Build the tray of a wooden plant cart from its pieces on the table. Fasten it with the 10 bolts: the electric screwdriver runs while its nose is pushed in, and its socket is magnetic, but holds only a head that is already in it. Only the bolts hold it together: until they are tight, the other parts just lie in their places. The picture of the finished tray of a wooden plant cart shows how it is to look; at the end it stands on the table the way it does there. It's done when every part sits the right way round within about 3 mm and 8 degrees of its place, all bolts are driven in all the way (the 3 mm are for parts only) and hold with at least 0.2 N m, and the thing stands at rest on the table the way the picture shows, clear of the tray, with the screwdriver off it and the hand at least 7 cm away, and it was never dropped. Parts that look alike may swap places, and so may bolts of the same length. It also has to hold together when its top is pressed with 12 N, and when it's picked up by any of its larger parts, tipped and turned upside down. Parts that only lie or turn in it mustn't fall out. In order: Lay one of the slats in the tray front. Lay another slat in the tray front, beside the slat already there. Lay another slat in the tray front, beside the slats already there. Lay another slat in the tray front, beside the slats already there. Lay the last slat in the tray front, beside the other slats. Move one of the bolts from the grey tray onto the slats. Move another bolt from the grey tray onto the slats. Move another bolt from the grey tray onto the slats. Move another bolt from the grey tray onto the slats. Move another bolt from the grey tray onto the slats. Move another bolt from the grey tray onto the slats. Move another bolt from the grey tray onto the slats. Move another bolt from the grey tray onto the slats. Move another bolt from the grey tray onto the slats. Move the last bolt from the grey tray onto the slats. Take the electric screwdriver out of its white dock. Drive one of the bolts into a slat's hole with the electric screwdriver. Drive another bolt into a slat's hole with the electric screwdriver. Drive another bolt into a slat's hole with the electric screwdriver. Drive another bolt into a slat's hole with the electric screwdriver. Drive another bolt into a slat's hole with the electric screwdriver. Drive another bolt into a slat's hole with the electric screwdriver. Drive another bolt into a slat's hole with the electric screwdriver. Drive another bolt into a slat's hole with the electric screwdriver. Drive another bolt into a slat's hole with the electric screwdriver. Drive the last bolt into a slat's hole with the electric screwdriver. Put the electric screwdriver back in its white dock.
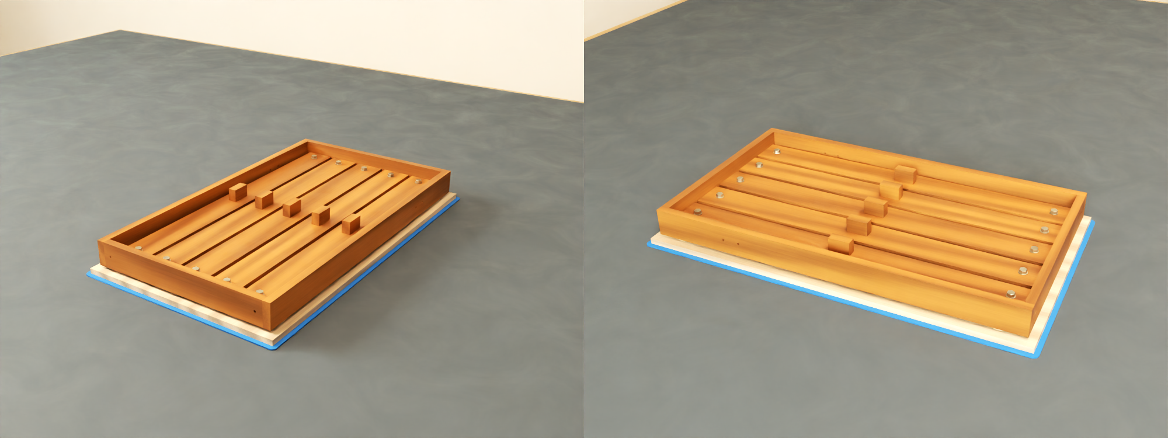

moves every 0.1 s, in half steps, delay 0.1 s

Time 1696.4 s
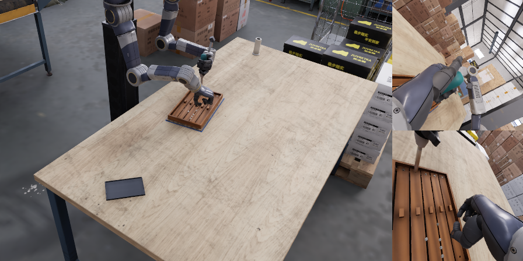C538 R524763629500600500588500547004t518533606i518561608m506544575r490540566l479539560e443739653 L513726672424478439436503577000t565404578i521458586m505466577r489469569l470449577e469745764

hold
hold
hold
hold
hold
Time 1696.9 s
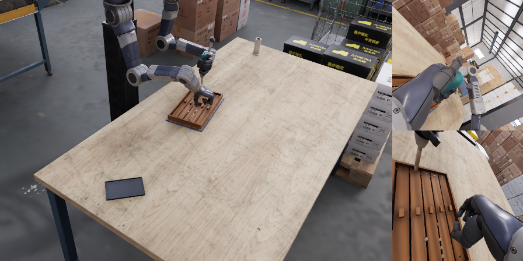C538 R524763629500600500588500547004t518533606i518561608m506544575r490540566l479539560e443739653 L513726672424478439437503577000t565404578i521458586m505466577r489469569l470449577e469745764

L501506502
hold
hold
L499506503
hold
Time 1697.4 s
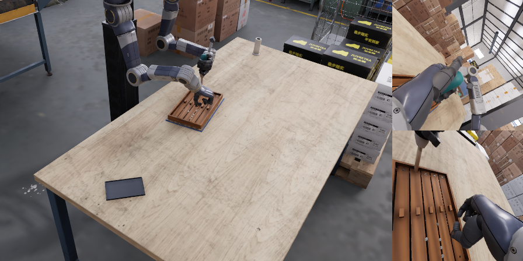C538 R524763629500600500588500547004t518533606i518561608m506544575r490540566l479539560e443739653 L513726672424477439437503577000t565404578i521458586m505466577r489469569l470449577e469745764

hold
L500506500
hold
hold
hold
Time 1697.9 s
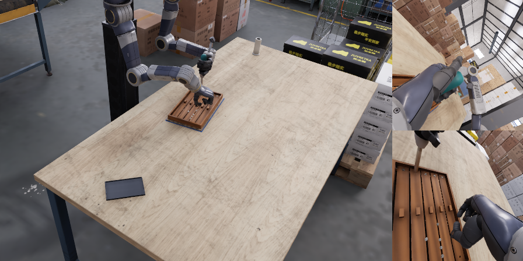C538 R524763629500600500588500547004t518533606i518561608m506544575r490540566l479539560e443739653 L513726672424478439437503577000t565404578i521458586m505466577r489469569l470449577e469745764

hold
L501506502
hold
L499506503
hold
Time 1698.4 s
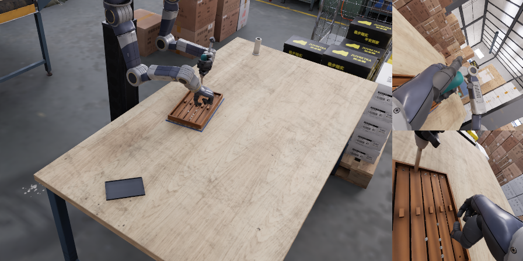C538 R524763629500600500588500547004t518533606i518561608m506544575r490540566l479539560e443739653 L513726672424478439437503577000t565404578i521458586m505466577r489469569l470449577e469745764

hold
hold
hold
hold
hold
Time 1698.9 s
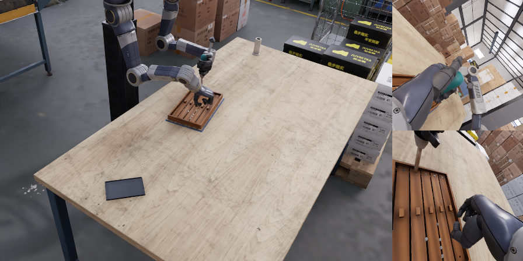C538 R524763629500600500588500547004t518533606i518561608m506544575r490540566l479539560e443739653 L513726672424478439436503577000t565404578i521458586m505466577r489469569l470449577e469745764

L498506501i500501493
hold
hold
hold
hold
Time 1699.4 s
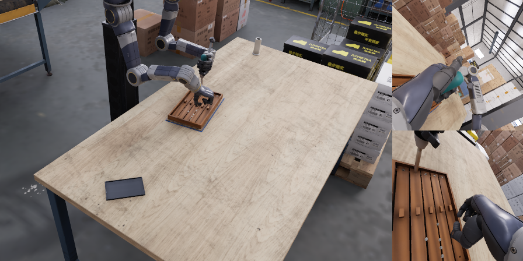C538 R524763629500600500588500547004t518533606i518561608m506544575r490540566l479539560e443739653 L513727672424478438436503577000t565404578i521458586m505466577r489469569l470449577e469745764

hold
hold
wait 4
L501504502
L501500502
L506496501500500504500
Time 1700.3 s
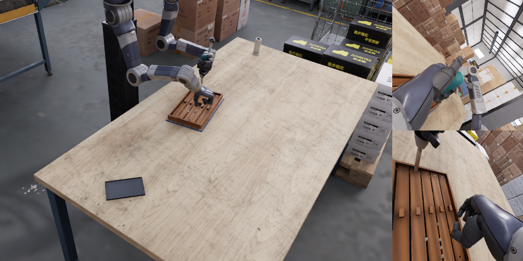C538 R524763629500600500588500547004t518533606i518561608m506544575r490540566l479539560e443739653 L513726672424478439437503577000t565404578i521458586m505466577r489469569l470449577e469745764

L529494501500500519500
L552494500501500532500
L561498499503500538500
L561500499501500539500
L559504500502500537500
